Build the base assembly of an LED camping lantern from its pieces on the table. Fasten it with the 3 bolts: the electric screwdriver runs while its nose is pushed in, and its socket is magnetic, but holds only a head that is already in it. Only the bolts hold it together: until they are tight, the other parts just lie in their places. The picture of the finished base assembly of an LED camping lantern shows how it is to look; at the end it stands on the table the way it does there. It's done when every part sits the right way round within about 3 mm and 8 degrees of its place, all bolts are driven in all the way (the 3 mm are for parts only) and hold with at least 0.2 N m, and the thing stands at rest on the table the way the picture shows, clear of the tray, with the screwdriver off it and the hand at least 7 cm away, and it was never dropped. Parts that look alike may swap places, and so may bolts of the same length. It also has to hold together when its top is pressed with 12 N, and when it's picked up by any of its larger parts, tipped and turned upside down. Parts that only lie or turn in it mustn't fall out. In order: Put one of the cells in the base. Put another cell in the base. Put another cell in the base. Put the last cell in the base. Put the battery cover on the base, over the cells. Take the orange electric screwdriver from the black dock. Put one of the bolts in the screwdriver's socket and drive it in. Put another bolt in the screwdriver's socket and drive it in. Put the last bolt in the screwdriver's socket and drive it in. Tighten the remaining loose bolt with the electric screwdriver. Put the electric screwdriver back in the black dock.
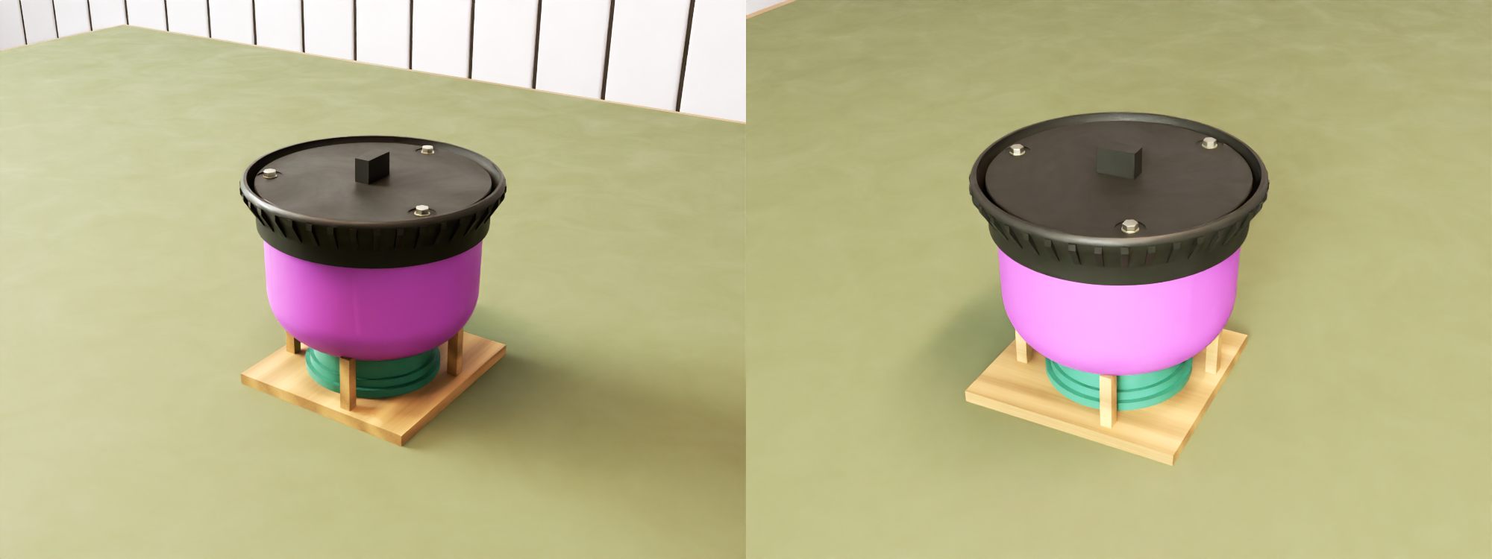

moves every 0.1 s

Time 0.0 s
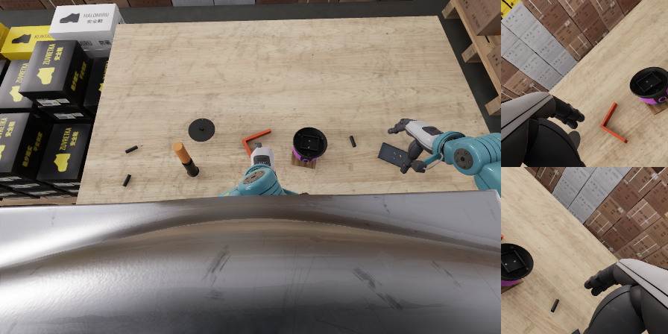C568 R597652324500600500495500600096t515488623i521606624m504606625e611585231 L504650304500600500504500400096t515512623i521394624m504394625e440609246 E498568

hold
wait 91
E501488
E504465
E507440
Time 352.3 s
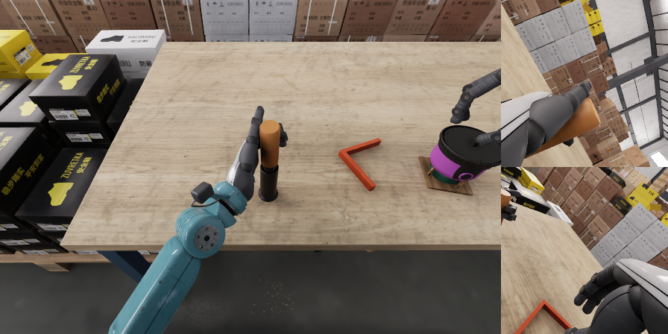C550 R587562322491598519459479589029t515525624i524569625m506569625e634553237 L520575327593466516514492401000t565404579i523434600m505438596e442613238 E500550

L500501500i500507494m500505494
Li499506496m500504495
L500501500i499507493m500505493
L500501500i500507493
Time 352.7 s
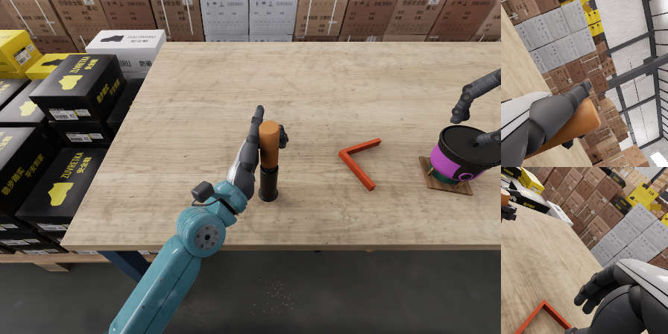C550 R587562322491598519459479589029t515525624i524569625m506569625e634553237 L520575328593466515514493401000t566404579i522439598m505442593e442613239 E500550

L500501500i500506495m500504494
L500501500i500505495m500504494
L500501501i500505495m500504494
Li500505494
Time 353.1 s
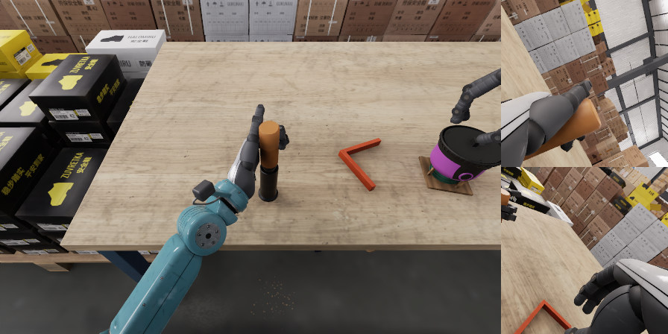C550 R587562322491598519459479589029t515525624i524569625m506569625e634553237 L520575328593466515514493401000t566404579i522444596m505447590e442613240 E500550

Li500505494m500503494
L500501500i500505494m500503494
L501501501t498500501i500505494m500503494
L501501502i499505494m500503494
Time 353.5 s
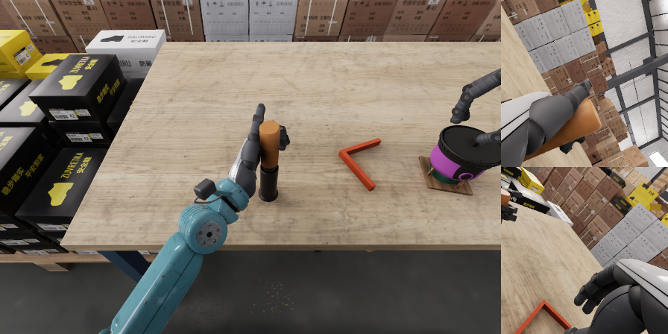C550 R587562322491598519459479589029t515525624i524569625m506569625e634553237 L521575329593466515513493401000t566404579i521447595m505450588e442613240 E500550

L501500502i500505494m500503494
L500500502i500505494m500503493
L500500502m500503493
L500500502i500504494
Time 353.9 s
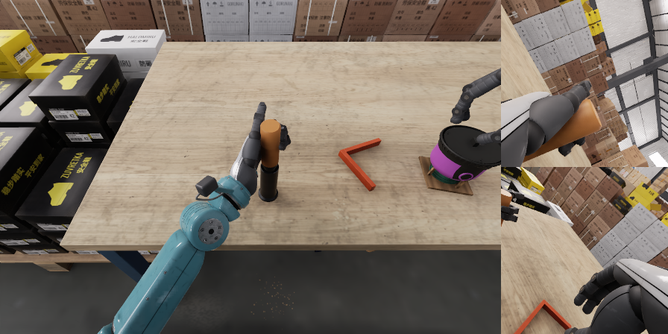C550 R587562322491598519459479589029t515525624i524569625m506569625e634553237 L521575330593465515513492401000t566404578i522451593m505454586e442613242 E500550

L501500502i500504494m500502493
L501499502i500504494m500502493
L501499503i500504493m500502493
L500499503i500504493m500502493
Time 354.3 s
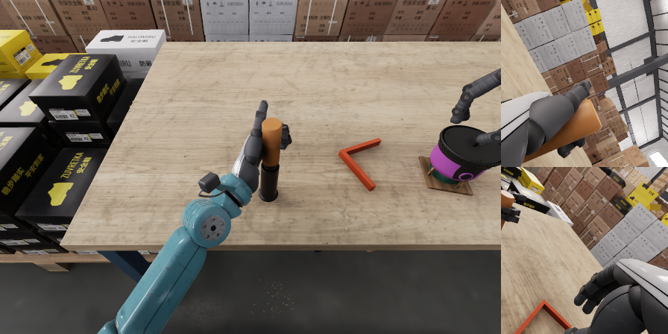C550 R587562322491598519459479589029t515525624i524569625m506569625e634553237 L522575332593466515513492401000t566404578i521453592m505456584e443613243 E500550

L500499503i500504493m500502493
L500499502i500504493m500502493
L500499502i500504493m500502493
Li500504493m500502493
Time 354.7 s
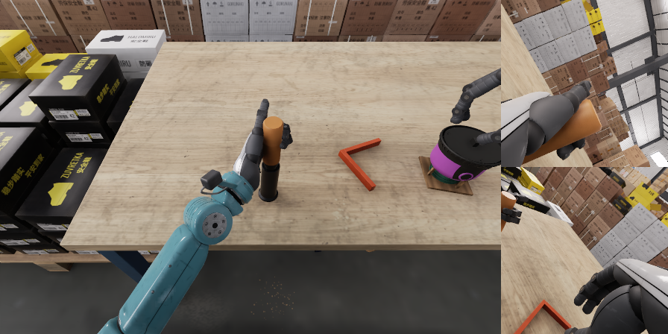C550 R587562322491598519459479589029t515525624i524569625m506569625e634553237 L523575333593466516513492401000t565404578i521455591m505459583e444612244 E500550

Li500504493m500502492
Li500504492
hold
Lm500501492
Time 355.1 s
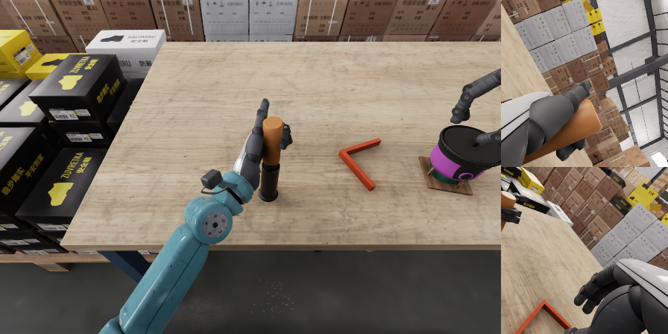C550 R587562322491598519459479589029t515525624i524569625m506569625e634553237 L523575333593466516514492401000t565404579i521457590m505460582e444612244 E500550

Li500504492
Lm500501492
Lm500501492
hold
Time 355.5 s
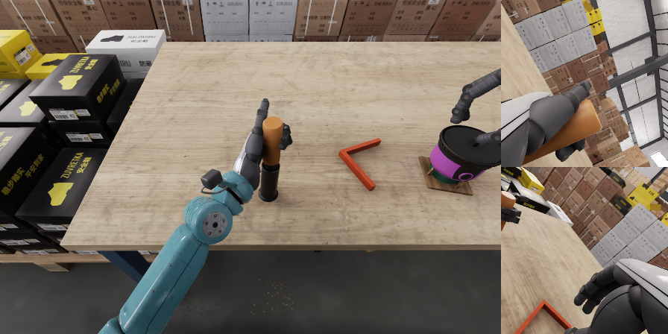C550 R587562322491598519459479589029t515525624i524569625m506569625e634553237 L523575333593466516514492401000t565404579i521458590m505461581e444612244 E500550

Li500503492m500501492
hold
L498498499
L498494499i500503492m500501492
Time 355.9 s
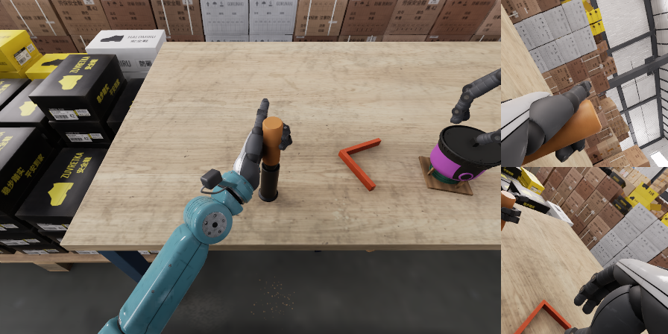C550 R587562322491598519459479589029t515525624i524569625m506569625e634553237 L522575333593466516513492401000t565404579i521459589m505462580e444612244 E500550

L498490500
L498487500i500503492m500501492
L499486501i500503492m500501492e506500501
L500484501i500503491
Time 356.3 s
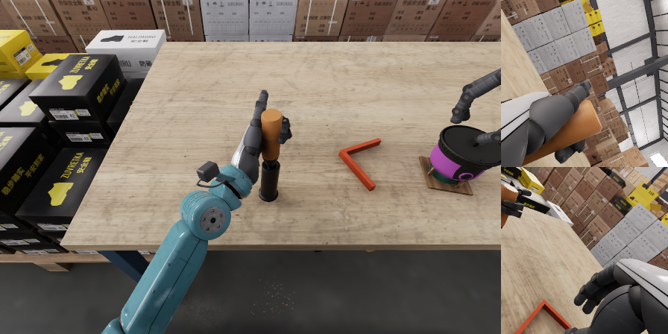C550 R587562322491598519459479589029t515525624i524569625m506569625e634553237 L522569333593466516514492401000t565404579i521460588m505463579e447612243 E500550

L500482500m500500491e505499505
L500475499i500503491m500500491e505498507
L500469498e506496510
L500463498e507495513
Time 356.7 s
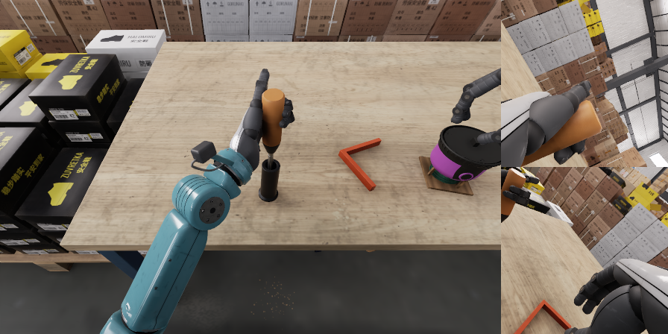C550 R587562322491598519459479589029t515525624i524569625m506569625e634553237 L522559332592465516514492401000t565404579i521462588m505464578e449611246 E500550

L500462498i501503491m500500491e505494517
L499463498e502493521
L499467499e499493522
L499474499i500502490e496493521
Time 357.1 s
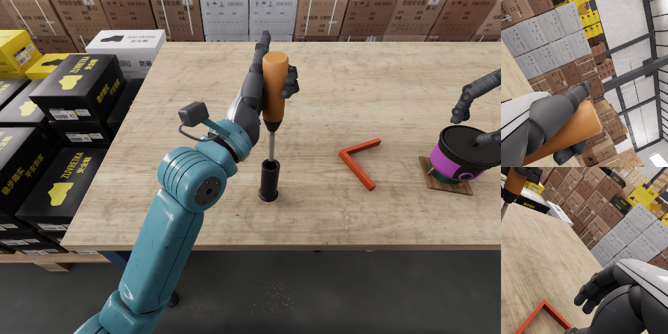C550 R587562322491598519459479589029t515525624i524569625m506569625e634554237 L521546332592465516514492401000t565404578i521463587m505465577e450609254 E500550

L500482499i500502490m501500491e495494516
L500490499
hold
Li500502490m500499491
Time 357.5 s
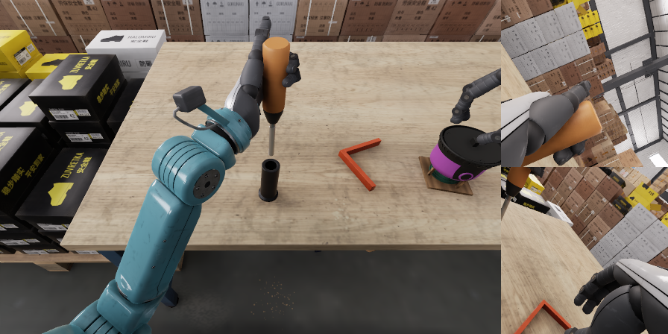C550 R587562322491598519459479589029t515525624i524569625m506569625e634553237 L521541332592465516514492401000t565404578i521463587m505466577e449607258 E500550

hold
hold
L500500500500500501500m500499491
Li501502490
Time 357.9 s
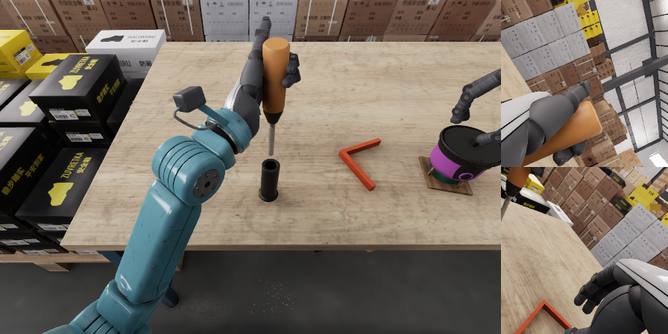C550 R587562322491598519459479589029t515525624i524569625m506569625e634553237 L521541332593466516514492401000t565404578i521464586m505466576e449607258 E500550

hold
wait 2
Lm500499491
Li500502490
hold
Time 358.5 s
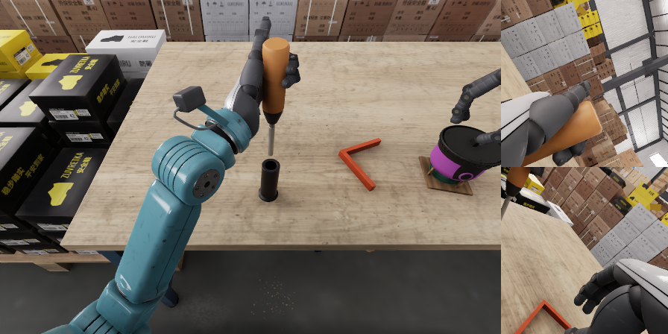C550 R587562322491598519459479589029t515525624i524569625m506569625e634553237 L521541332593466516514492401000t565404578i521464586m505467576e449607258 E500550

hold
Lm501499491
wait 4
Lm500499490
hold
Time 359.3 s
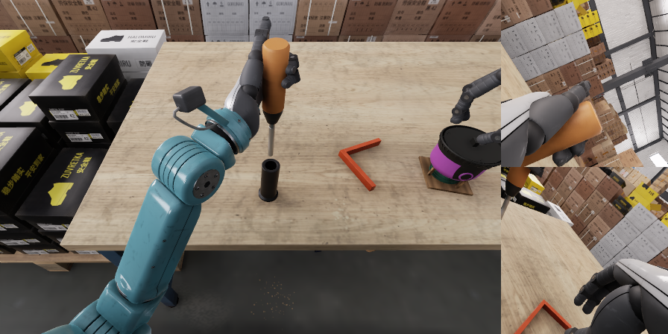C550 R587562322491598519459479589029t515525624i524569625m506569625e634553237 L521541332593466516514492401000t565404578i521465586m505467576e449607258 E500550

hold
Li501502490
hold
hold
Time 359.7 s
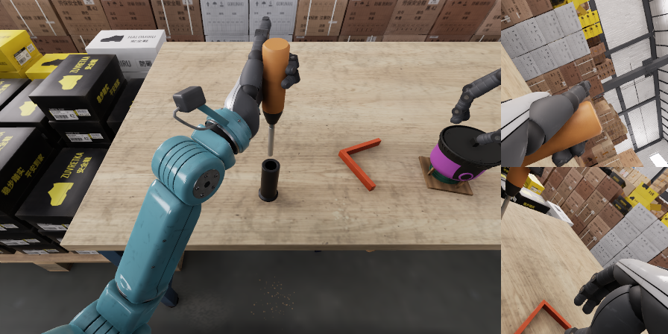C550 R587562322491598519459479589029t515525624i524569625m506569625e634553237 L521541332593466516514492401000t565404578i521465586m505468575e449607258 E500550

hold
Li500502489
hold
hold
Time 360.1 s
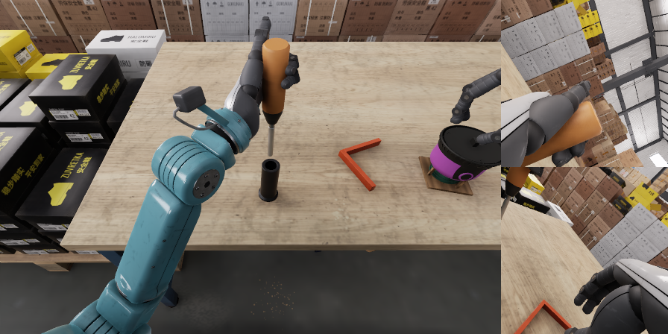C550 R587562322491598519459479589029t515525624i524569625m506569625e634553237 L521541332593466516514492401000t565404578i521466585m505468575e449607258 E500550

hold
Lm500499490
hold
hold
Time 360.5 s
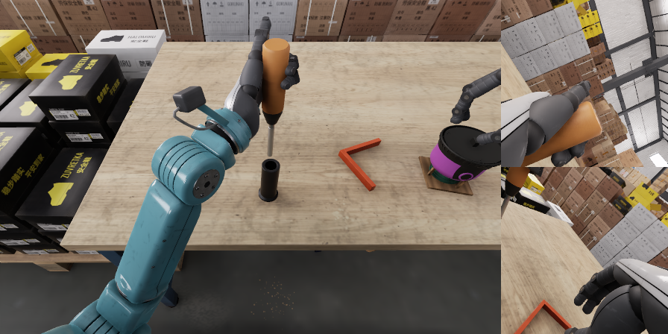C550 R587562322491598519459479589029t515525624i524569625m506569625e634553237 L521541332593466516514492401000t565404578i520466585m505469574e449607258 E500550

Li501501489
Lm501498490
Li501501489
hold
hold
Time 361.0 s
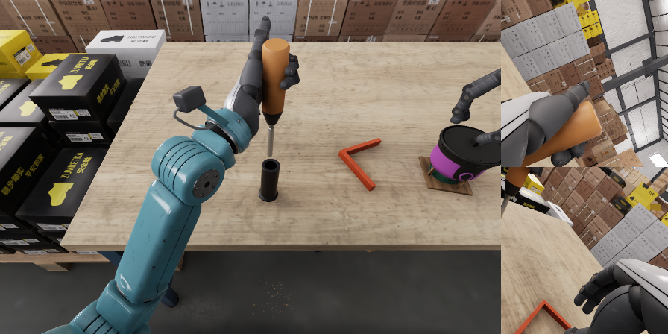C550 R587562322491598519459479589029t515525624i524569625m506569625e634553237 L521541332593466516514492401000t565404578i521467584m505469574e449607258 E500550

hold
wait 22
L500493500e497498507
L500486500e495494514
L500483500e495493516
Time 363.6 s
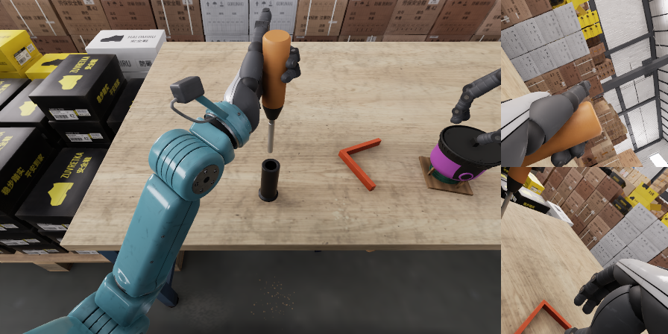C550 R587562322491598519459479589029t515525624i524569625m506569625e634553237 L521538332593466516514492401000t565404578i521467584m505469574e448606261 E500550

L500485499e496493514
L500490499
L500496500
Lm500498490
hold
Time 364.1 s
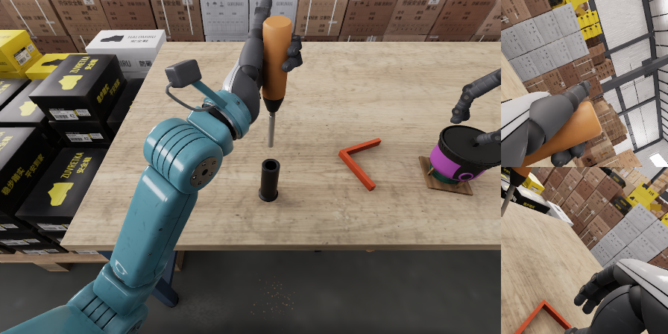C550 R587562322491598519459479589029t515525624i524569625m506569625e634553237 L521534332593466516514492401000t565404578i521467584m505469574e447604264 E500550

hold
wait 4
B500496500
B501489500
B502481500
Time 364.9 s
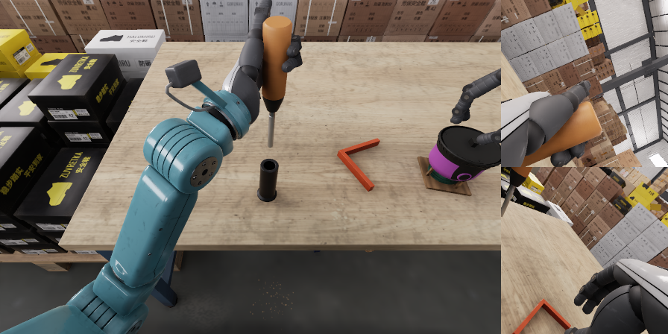C550 R587561319492598519460479590029t515525624i524569625m506569625e634553233 L522534329593466515513492401000t565404578i521467584m505469573e447603263 E500550

B503473500
B503465500
B503458500
B504452499
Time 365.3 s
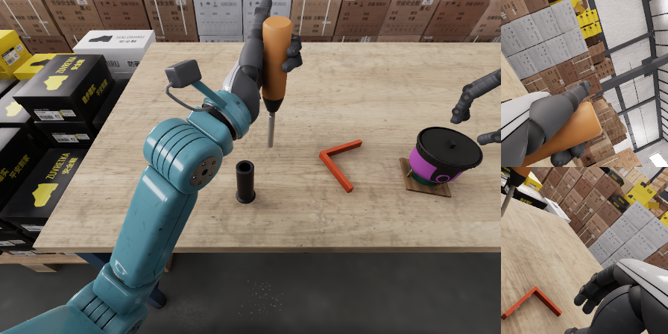C550 R588562322491598519460480589029t515525624i524569625m506569625e635554237 L523535332593466516514492401000t565404578i521467584m505469573e449604265 E500550

B504447499
B505443500
B505438500
B506434499
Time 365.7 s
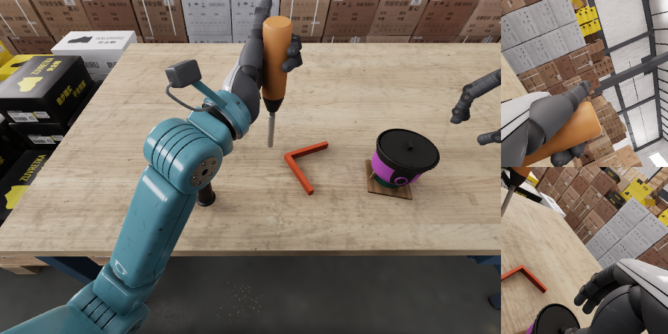C550 R592563320492598519460479589029t515525624i524569625m506569625e638554235 L526535330593466515513492401000t565404578i521467584m505469573e452605264 E500550

B506432499
B506431500
B506430500
B506430499
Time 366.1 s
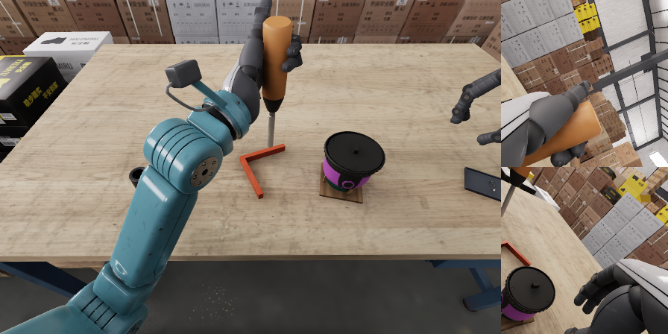C550 R584564324491598519459479589029t515525624i524569625m506569625e636555240 L518536333592466516514492401000t565404578i521467584m505469573e449605266 E500550

B506431499
B506433500
B505436500
B505439499
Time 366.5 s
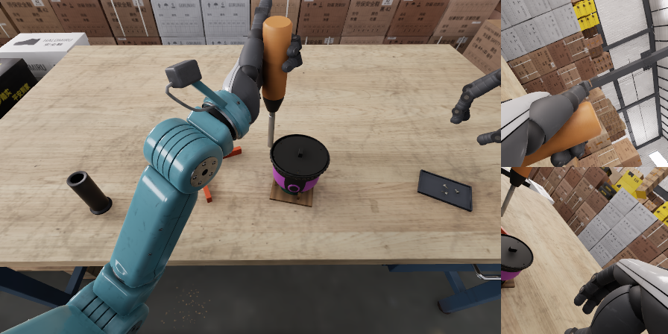C550 R591562323491598519459479589029t515525624i524569625m506569625e638553238 L525534333593466516514492401000t565404578i521467584m505469573e451604265 E500550

B505444499
B504450500
B503456500
B503462500
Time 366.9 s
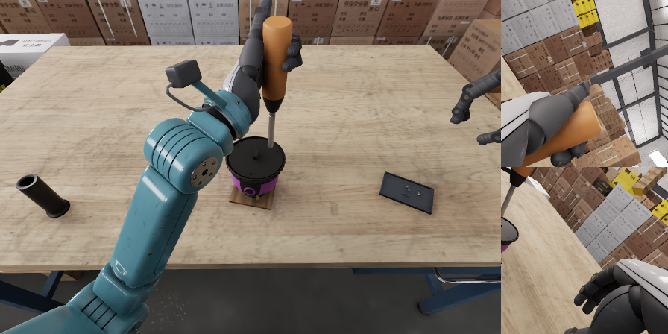C550 R589564326491598518459479589029t515525624i524569625m506569625e638555240 L524536335593466516514492401000t565404578i521467584m505469573e452606267 E500550

B503469500
B502476500
B501484500
B501492500
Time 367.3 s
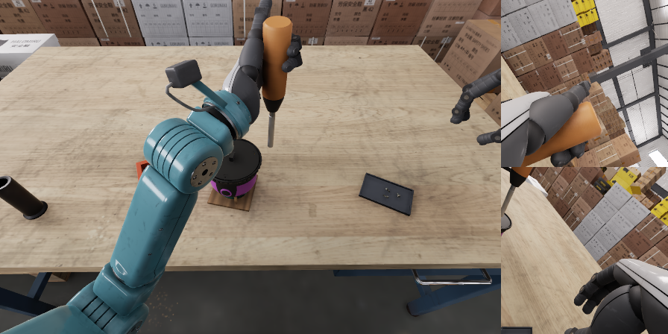C550 R588560323491598519459479589029t515525624i524569625m506569625e635551238 L522532332593466516514492401000t565404578i521467584m505469573e448602265 E500550

hold
hold
hold
hold
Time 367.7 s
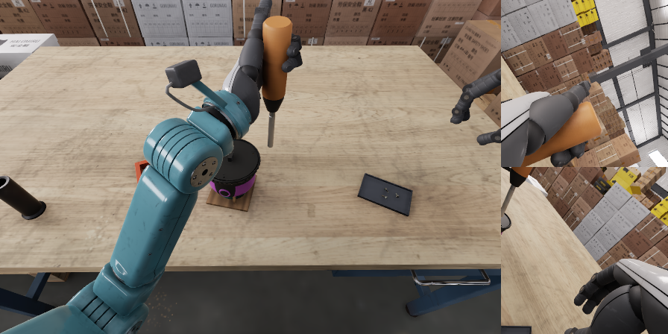C550 R588560323491598519459479589029t515525624i524569625m506569625e634551238 L522532332593466516514492401000t565404578i521467584m505469573e448602265 E500550

hold
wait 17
Rt501498501i500503501m500499499
Rt500489502i498513502m499488491
Rt500476501i496526501m499478475
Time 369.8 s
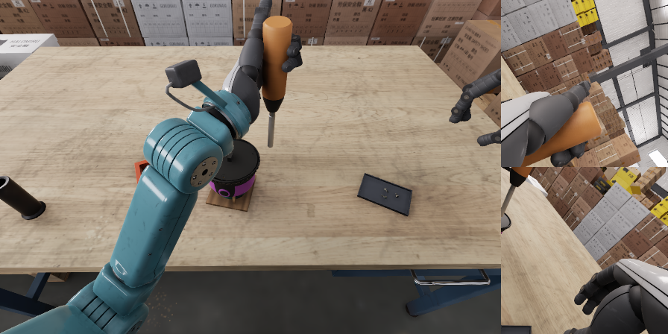C550 R587560323491598519459479589033t515521626i524574627m506565623e634552238 L521533332593466516514492401000t565404578i521467584m505469573e448602265 E500550

Rt500469498i493530498m500479461
Rt500474497i494522496m501487465
Ri495511497m501496479
Rm500498491
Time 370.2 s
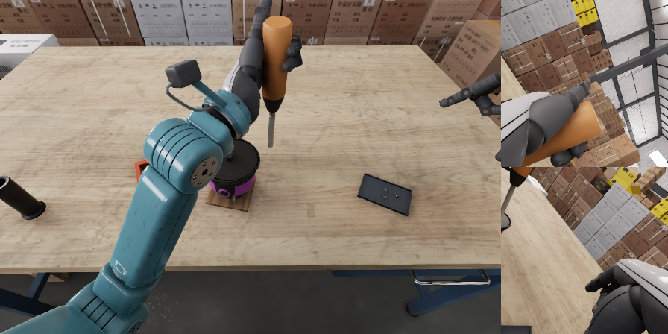C550 R587560323491598519459479589067t515491624i517603625m506544583e634552238 L521533332593466516514492401000t565404578i521467584m505469573e448602265 E500550

Rm500500494
hold
hold
hold
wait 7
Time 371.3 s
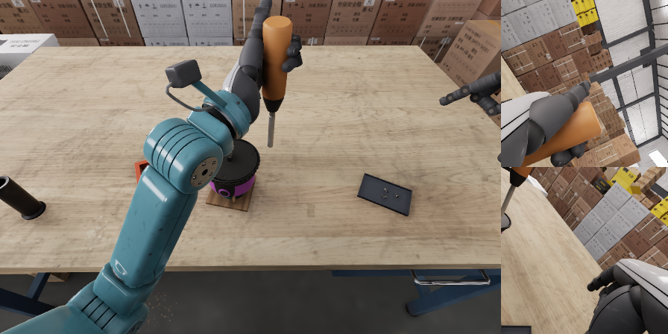C550 R587560323491598519459479589072t515488623i515606624m506543575e634552238 L521533332593466516514492401000t565404578i521467584m505469573e448602265 E500550

R501502501t500508502i500491502 L498499500
R502509503499499499500t500514502i500486502 L490497503e485497507
R505518507498498499500t500515500i500484497 L479495506499500501500e468493514
R507527512497497498500t500511496i500488493 L466495509498500501500e455490516
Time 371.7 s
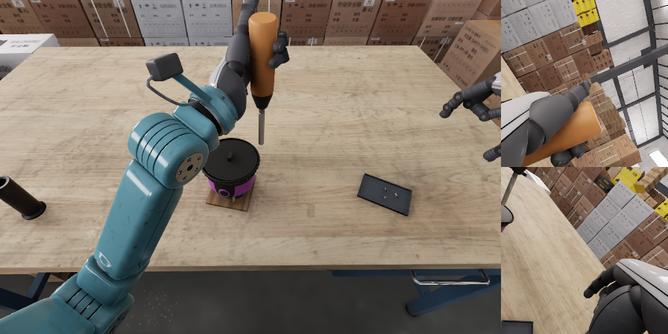C550 R588566325492598516457482588048t515503624i515588624m506543575e634552238 L515532334593466517514491401000t565404578i521467584m505469573e441601268 E500550

R508534515496496498500t500509491i500490486 L457495511498500501500
R510538517495496497500t501511484i501490486 L453496513497500502500
R512540517495495497500t501509486i501490490 L452496514497500502500e447484504
R512542517495495497500t501511491i501490496 L452497515
